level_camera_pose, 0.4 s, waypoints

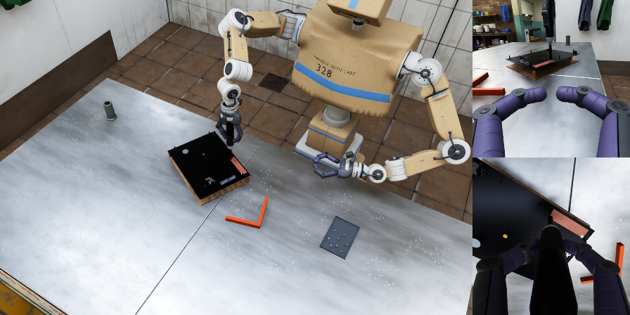R -27 1101 1069, 0 100 -2, 87 -1 -50, 22, tips 0 -19 145, 0 19 146. L 292 1165 995, -97 3 24, 24 0 97, 10, tips 0 14 130, 0 -13 131. Base. Camera 1270, 0 75 66, 100 0 0
R493775517500600498587499450022t500500500i500500500 L573791499403503524524500597010t500500500i500500500 B500500500

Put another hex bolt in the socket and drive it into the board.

R493778518501600498587498450007t500529485i500460477
